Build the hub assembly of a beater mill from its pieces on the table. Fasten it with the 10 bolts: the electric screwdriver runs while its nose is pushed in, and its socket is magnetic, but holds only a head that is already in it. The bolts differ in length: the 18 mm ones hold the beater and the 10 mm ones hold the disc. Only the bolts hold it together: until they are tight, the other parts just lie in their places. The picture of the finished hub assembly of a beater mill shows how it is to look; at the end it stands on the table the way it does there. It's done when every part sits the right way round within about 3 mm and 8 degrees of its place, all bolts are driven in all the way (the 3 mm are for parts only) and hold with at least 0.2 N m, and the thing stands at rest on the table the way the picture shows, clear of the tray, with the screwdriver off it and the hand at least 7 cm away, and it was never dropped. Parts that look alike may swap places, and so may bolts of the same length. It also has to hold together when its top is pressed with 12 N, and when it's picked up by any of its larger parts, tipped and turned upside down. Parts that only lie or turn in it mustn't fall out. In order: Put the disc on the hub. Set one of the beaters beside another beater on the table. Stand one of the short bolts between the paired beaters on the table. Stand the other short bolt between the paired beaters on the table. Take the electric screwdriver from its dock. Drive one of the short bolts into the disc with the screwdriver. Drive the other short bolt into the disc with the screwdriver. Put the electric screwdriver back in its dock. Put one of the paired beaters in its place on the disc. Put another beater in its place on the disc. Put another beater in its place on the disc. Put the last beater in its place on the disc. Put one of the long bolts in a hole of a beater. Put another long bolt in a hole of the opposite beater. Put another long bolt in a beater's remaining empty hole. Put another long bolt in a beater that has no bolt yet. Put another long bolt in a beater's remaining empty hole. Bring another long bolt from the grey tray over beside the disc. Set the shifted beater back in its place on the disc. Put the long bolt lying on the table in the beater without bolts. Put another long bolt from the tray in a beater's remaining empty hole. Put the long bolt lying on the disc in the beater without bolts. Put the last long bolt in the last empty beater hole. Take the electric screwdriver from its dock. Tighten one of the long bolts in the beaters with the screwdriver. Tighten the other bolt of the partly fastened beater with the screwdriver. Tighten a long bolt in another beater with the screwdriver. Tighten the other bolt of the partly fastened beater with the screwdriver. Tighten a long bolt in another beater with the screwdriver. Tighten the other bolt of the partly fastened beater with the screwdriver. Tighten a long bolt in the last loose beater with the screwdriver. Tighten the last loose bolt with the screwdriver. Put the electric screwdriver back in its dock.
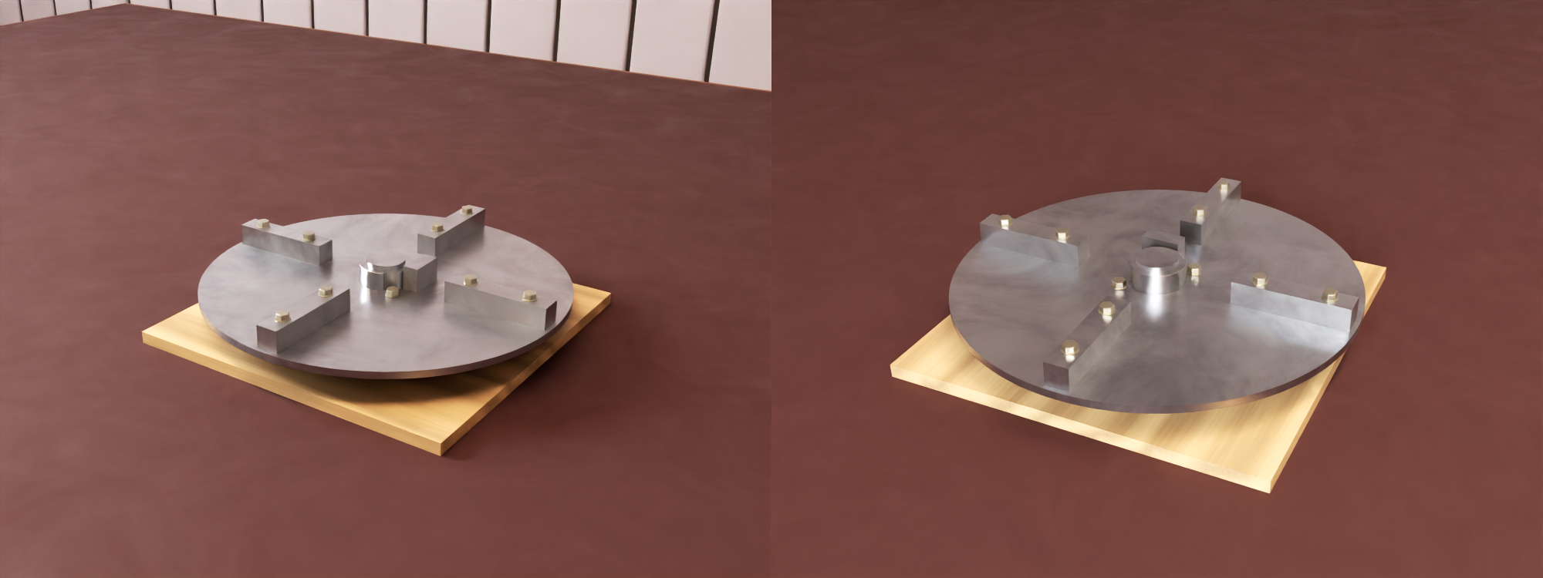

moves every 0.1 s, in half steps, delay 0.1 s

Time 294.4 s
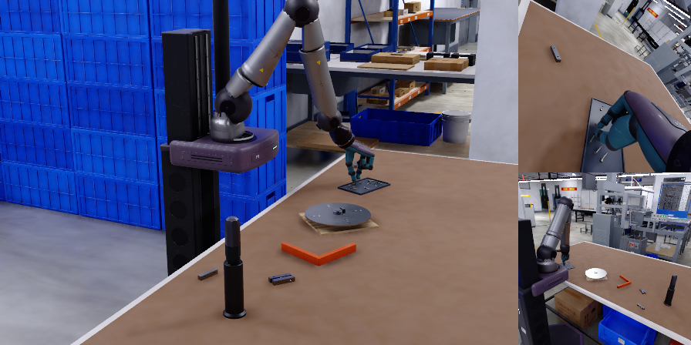C517 R576669776504600501591496542000t515529624i518544623m507544570r490541563l478539556e526535742

R498510504
R498508501
R497506499
hold
hold
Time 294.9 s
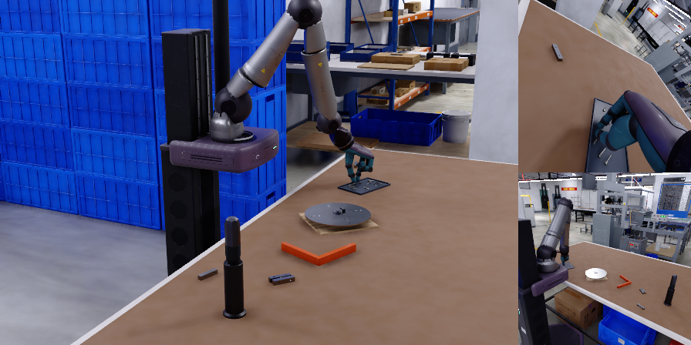C517 R575671776504600501591496542000t515530624i518544623m507544571r490541563l479540557e529537744

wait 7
R499504498
R501502497
R502500496
R503500493
R502502489
R503502486
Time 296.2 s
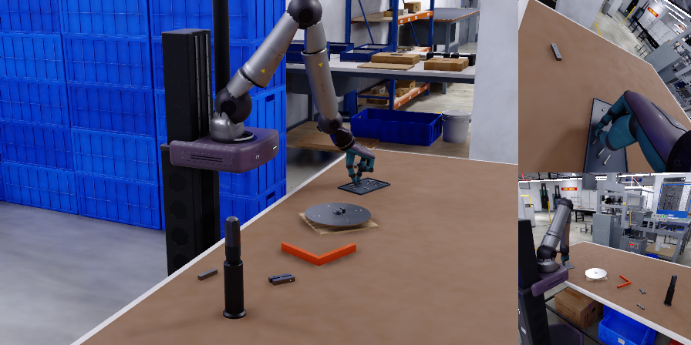C517 R576671776504600501591496542000t515530624i518544623m507544571r490541563l479540557e529537743

R503502486
R503502486
R503502486
R503502486
R503502486500502500500
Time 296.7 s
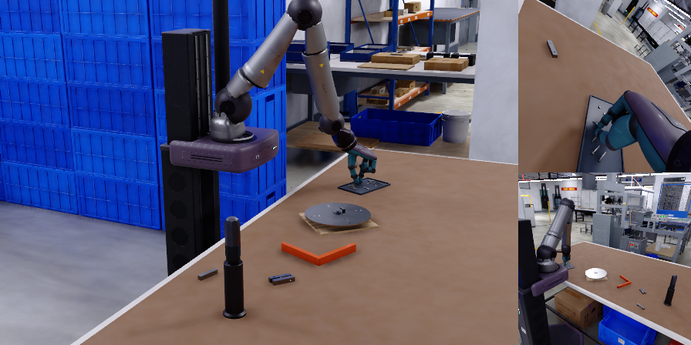C517 R577671773504600501591496542000t516530624i518545623m507544571r490541563l479540557e529537741

R501502487500504500500
R500504488500512500500
R498502489502524499500
R495502492502534499500t499499500
R493502490500538500500
